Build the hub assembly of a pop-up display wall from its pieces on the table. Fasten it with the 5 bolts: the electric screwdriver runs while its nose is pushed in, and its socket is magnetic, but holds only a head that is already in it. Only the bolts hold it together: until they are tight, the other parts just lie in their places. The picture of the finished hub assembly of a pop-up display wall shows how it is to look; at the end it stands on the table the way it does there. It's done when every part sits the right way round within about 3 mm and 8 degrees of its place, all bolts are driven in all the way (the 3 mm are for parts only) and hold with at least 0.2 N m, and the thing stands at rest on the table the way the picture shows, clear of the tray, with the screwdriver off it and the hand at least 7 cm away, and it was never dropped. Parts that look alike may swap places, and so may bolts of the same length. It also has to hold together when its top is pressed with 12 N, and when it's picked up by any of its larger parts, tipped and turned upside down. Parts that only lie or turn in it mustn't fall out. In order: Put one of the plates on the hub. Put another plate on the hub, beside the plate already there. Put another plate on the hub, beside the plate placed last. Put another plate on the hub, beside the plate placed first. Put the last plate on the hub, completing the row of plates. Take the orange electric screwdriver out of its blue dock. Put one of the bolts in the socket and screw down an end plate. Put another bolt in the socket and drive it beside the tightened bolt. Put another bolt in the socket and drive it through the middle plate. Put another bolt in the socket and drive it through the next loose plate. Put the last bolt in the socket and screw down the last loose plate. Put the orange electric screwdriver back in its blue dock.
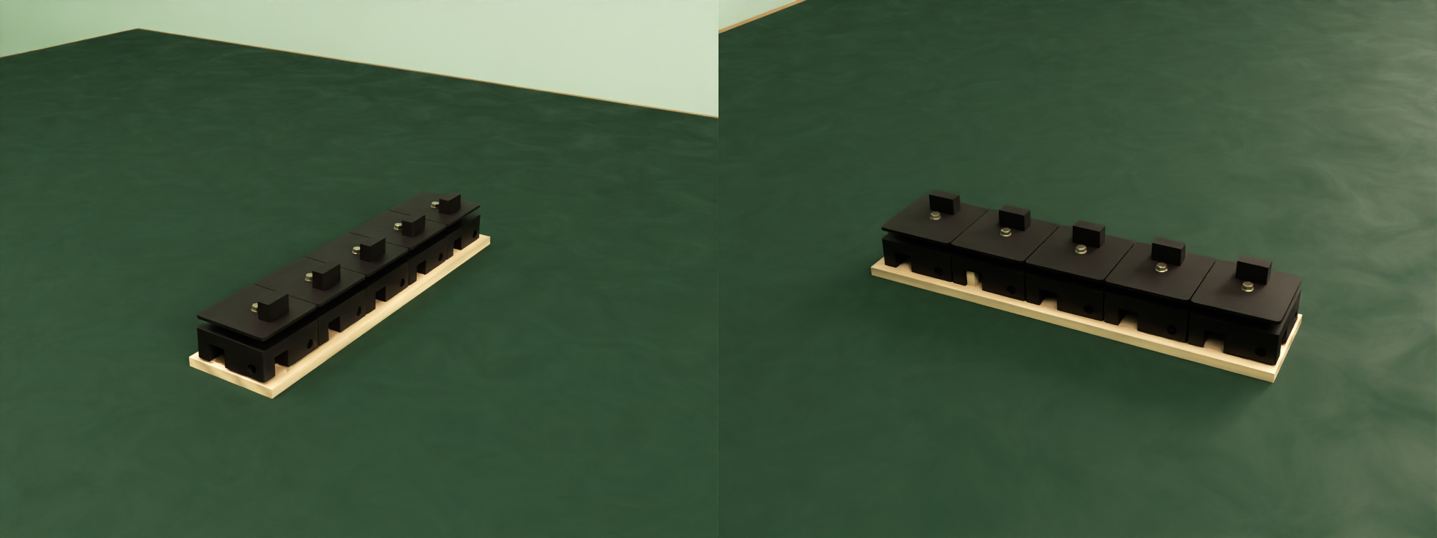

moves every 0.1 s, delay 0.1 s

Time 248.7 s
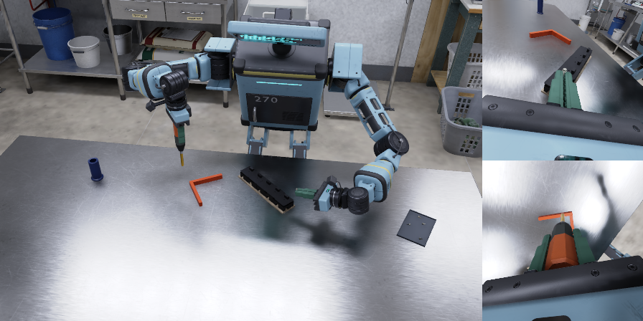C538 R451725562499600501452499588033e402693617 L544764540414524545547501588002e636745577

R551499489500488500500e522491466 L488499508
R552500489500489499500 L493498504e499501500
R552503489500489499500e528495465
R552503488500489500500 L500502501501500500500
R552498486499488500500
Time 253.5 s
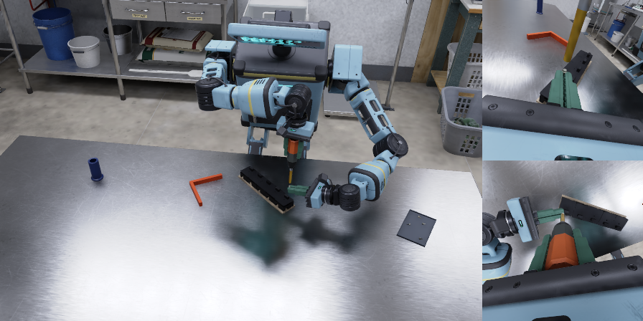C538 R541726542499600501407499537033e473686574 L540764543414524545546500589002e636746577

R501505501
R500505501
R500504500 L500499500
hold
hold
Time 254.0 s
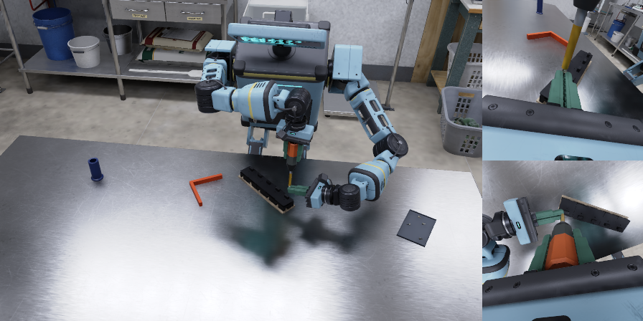C538 R541730542499600501407499537033e472688573 L540764543414524545546500589002e636746577

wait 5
R499500501
R499501502
hold
R500500500
R500500499
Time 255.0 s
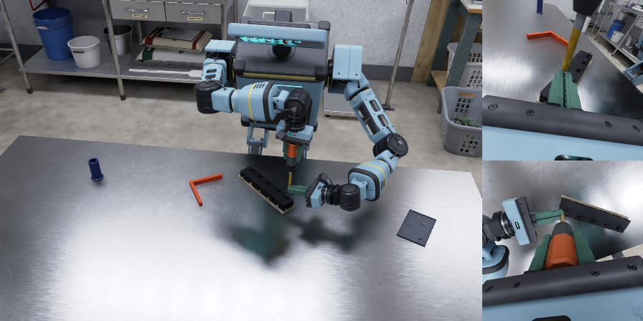C538 R541730542499600501407499537033e472688573 L540764543414524545546500589002e636746577

R501501499
R501501500
R501500502
R499500502
R498501501
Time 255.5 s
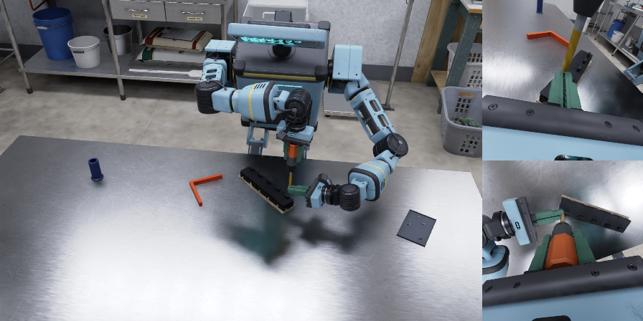C538 R541730542499600500407499537033e472688573 L540764543414524545546500589002e636746577

R498501499
R499500498
hold
R500500500499500501500
R500500501
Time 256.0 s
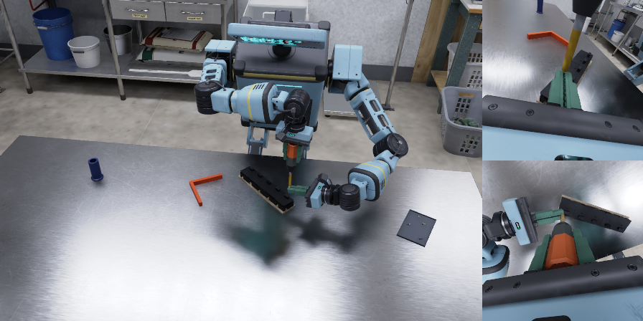C538 R541730542500600501407499537033e472689573 L540764543414524545546500589002e636746577

hold
hold
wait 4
R500500500500494501500
R500500500500481501500
R500500500500469500500
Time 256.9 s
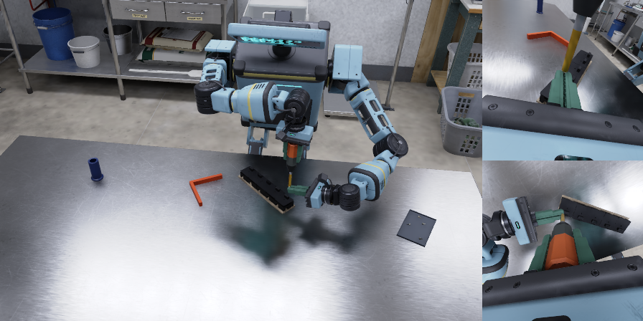C538 R541730542499600501406499534033e472689573 L540764543414524545546500589001e636746577

R501500501500461500500e500499500
R501500501499458500500
R500499501499457500500
R500498500500457500500
R499501500500457500500e500501500
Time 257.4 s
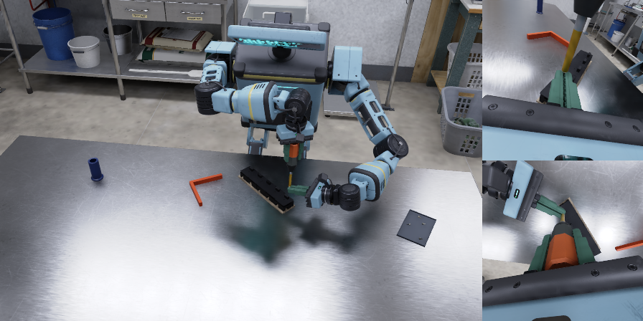C538 R541730542499600499410499457033e472690573 L540763543414524545546500589002e636746577

R500501500500459500500 Le499498502
R500500499500461500500e500500500
R500502500500471501500
hold
R500499500499499500500
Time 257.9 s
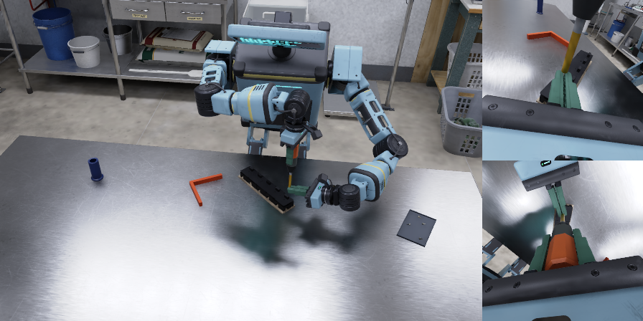C538 R540731542499600500453499412033e472690573 L540764543414524545546500589001e636746577

hold
hold
hold
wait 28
L500500501500500500531
hold
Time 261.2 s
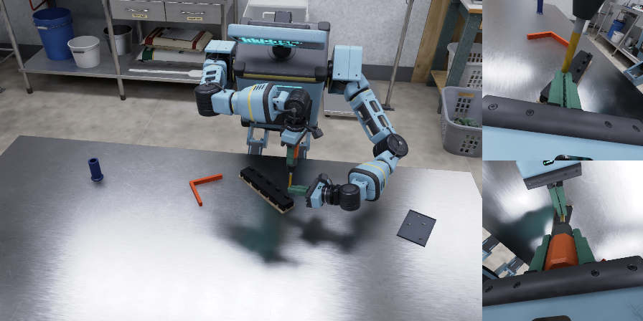C538 R540731542500600499454499411033e472691573 L540764543414524545546500589002e636746577

hold
hold
hold
hold
R499501501 L499504501498500498500
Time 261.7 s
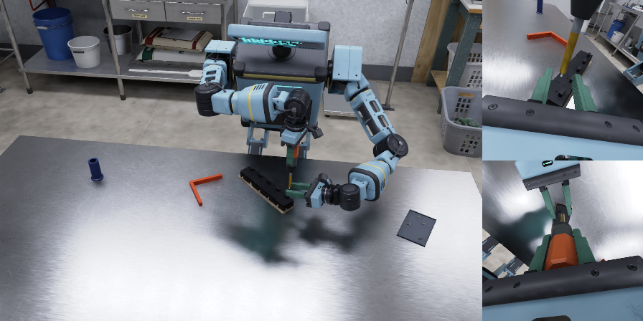C538 R540731542499600499454499411033e472690573 L540764543414524545546500589033e636746577

R499505501 L498509503496500494500
R497511502 L497515505494500489500
R495518504 L497521506492500485500
R495520505 L497521506493500486500
R495518503 L497514504495500490500
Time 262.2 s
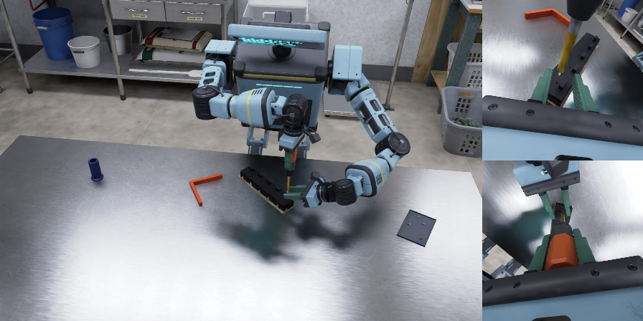C538 R539738543500600499454499411033e468695573 L539772545421545541547500589033e637743576

R496513501 L498508503497500494500
R498508501
R499503501
hold
hold
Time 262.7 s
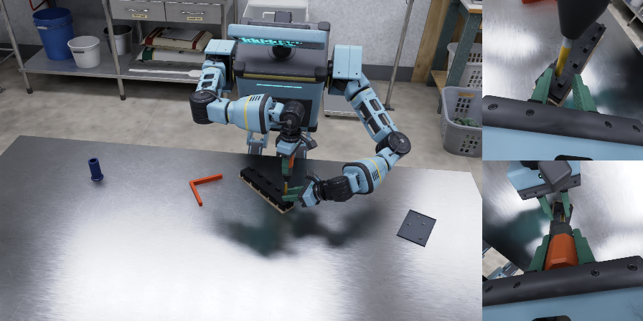C538 R537743544499600499454499411033e467698573 L538774546423550540547500589033e637743575

hold
hold
hold
hold
hold
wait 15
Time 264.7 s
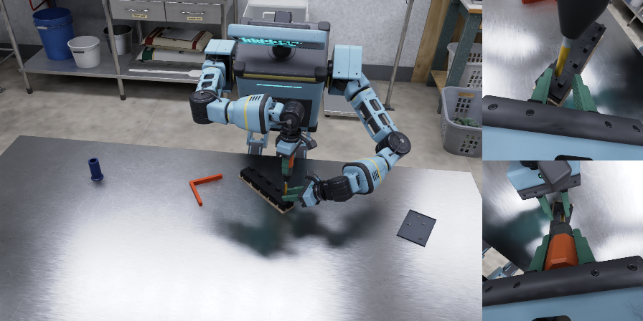C538 R537743544499600499454499411033e467698573 L538774546423550540547500589033e637743575

hold
hold
hold
hold
hold
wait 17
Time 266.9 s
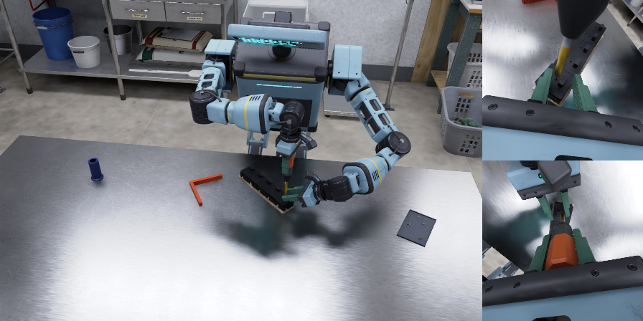C538 R537743544499600499454499411033e467698573 L538774546423550540547500589033e637743575

hold
hold
hold
hold
hold
hold
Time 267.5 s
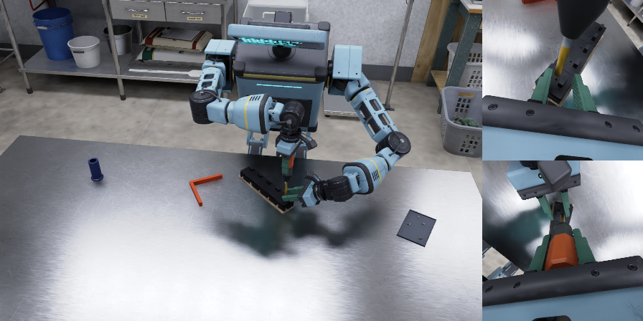C538 R537743544499600499454499411033e467698573 L538774546423550540547500589033e637743575

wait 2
R500500501
R499501501
R499502501
R499503501
R499504500
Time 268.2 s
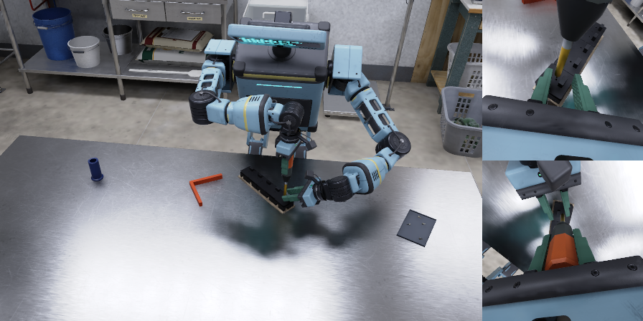C538 R537744544500600499454499411033e466698573 L538774546423550540547500589033e637743575

R500504500
R500503500
hold
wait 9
R500500500
hold
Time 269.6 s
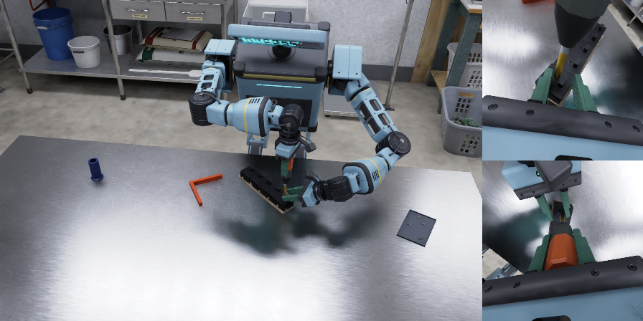C538 R537746544499600499454499411033e466699573 L538774546423550540547500589033e637743575

R501501500
hold
hold
R500499500500500499500
hold
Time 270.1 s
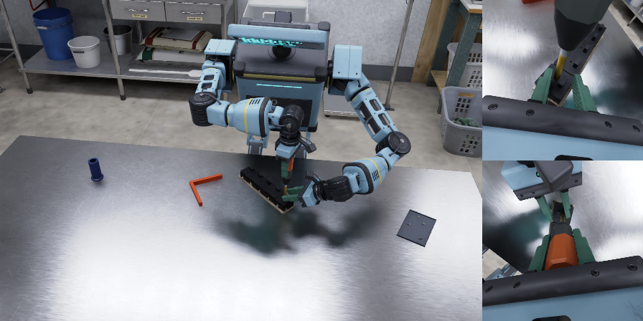C538 R537746544499600499454499411033e466700573 L538774546423550540547500589033e637743575

hold
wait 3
R500499501
R499501501e499497500
R499503501
R500502501
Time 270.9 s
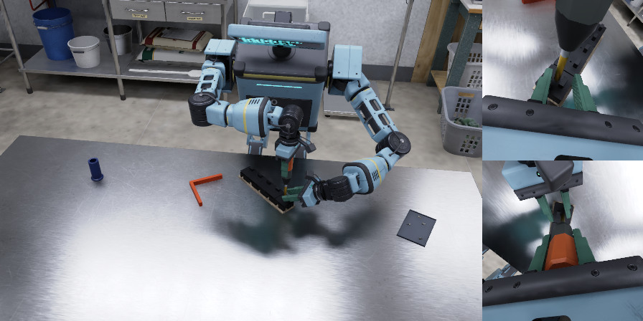C538 R537747544500600499454499411033e466700573 L538774546423550540547500589033e637743575

R499503502
hold
R499502500
R499501498
R500502498
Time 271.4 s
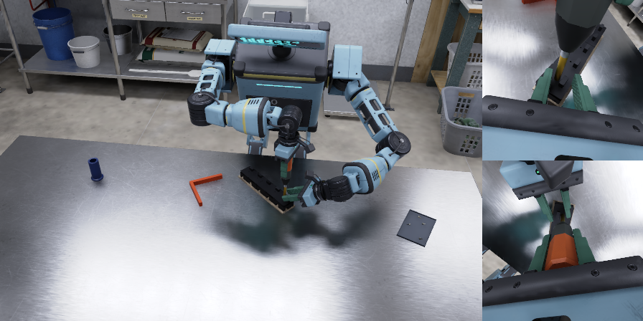C538 R537747545501600499454499411033e465700573 L538774546423550540547500589033e637743575

R501502498
R502501499
R502501500
R502501502
R501501502
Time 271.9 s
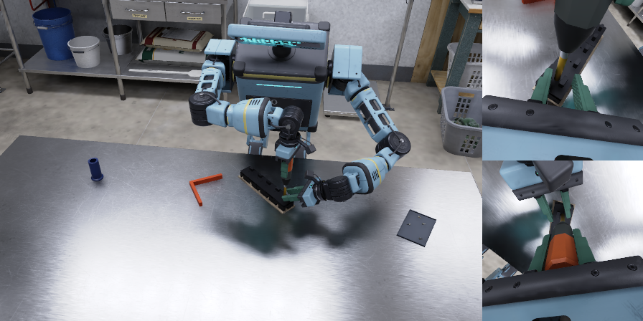C538 R537747544499600499454499411033e466700573 L538774546423550540547500589033e637743575

R500501502
R499501502
R498501501
R498501500
R498501499
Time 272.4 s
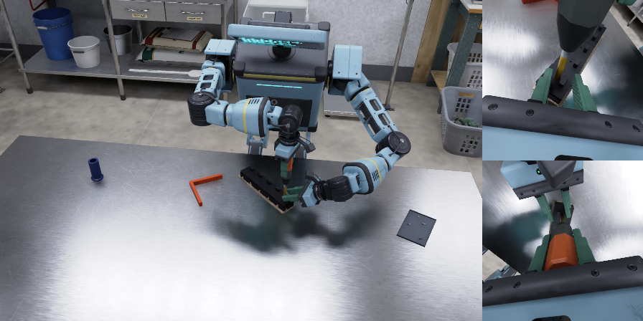C538 R537747545500600498454498411033e465700573 L538774546423550540547500589033e637743575

R499501499
R500501499
hold
R500501500
hold
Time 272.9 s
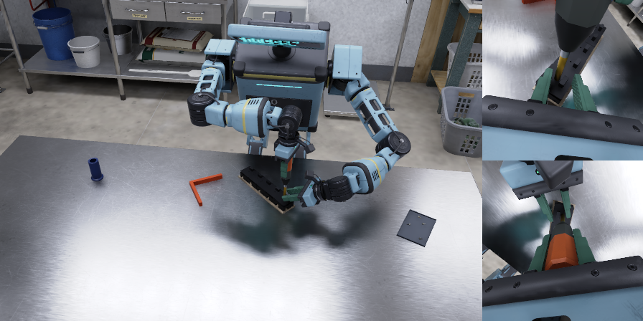C538 R537747545501600499454499411033e465700573 L538774546423550540547500589033e637743575

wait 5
R500502500
R501503500
R501504500
hold
hold
R501503500
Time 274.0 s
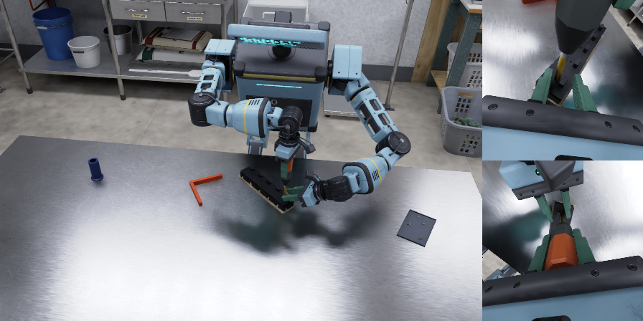C538 R537748545500600498454499411033e465700573 L538774546423550540547500589033e637743575

R500503500
hold
R500503499
hold
hold
